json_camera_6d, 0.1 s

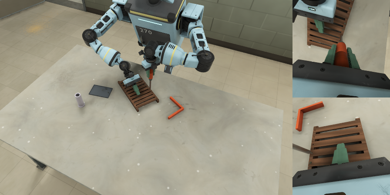R -56 -29 1437, 43 90 7, -83 43 -36, 0. L 29 -151 1361, 0 65 76, 83 -42 36, 30. Base. Camera 1118, 0 -65 -76
{"right": {"position": [-0.056, -0.029, 1.437], "rotation": [0.359, -0.095, -0.929, -0.829, 0.426, -0.363], "gripper": 0.000}, "left": {"position": [0.029, -0.151, 1.361], "rotation": [-0.557, -0.636, 0.535, 0.831, -0.423, 0.361], "gripper": 0.030}, "base": [0.000, 0.000, 0.000]}

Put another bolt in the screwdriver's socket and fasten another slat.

{"right": {"position": [-0.057, -0.027, 1.441], "rotation": [0.360, -0.084, -0.929, -0.830, 0.425, -0.360], "gripper": 0.000}, "left": {"position": [0.029, -0.151, 1.362], "rotation": [-0.557, -0.636, 0.534, 0.831, -0.424, 0.361], "gripper": 0.000}, "base": [0.000, 0.000, 0.000]}
